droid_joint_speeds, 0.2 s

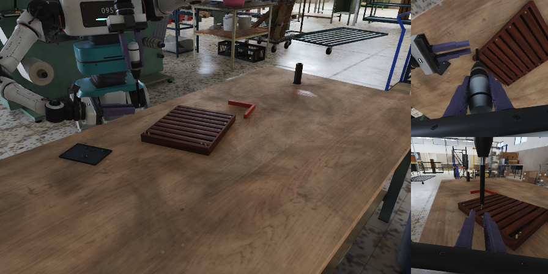R joints 35 44 -58 86 -39 53 -91, 442 -34 99, 1 99 -16, 99 -3 -14, 19. L joints 107 15 -88 102 -92 92 -92, 455 1 268, 34 0 -94, 0 100 0, 37. Torso joints 340. Base. Camera 1524 -322 559, -77 44 -47, 49 87 0

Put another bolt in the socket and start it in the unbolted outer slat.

[0.46, 0.26, -0.43, 0.15, -0.16, -0.17, 1.45, 0.91, -0.11, -0.01, -0.08, -0.30, -0.13, -0.11, -0.29, 1.00, 0.000, 0.000, 0.000, 0.00]
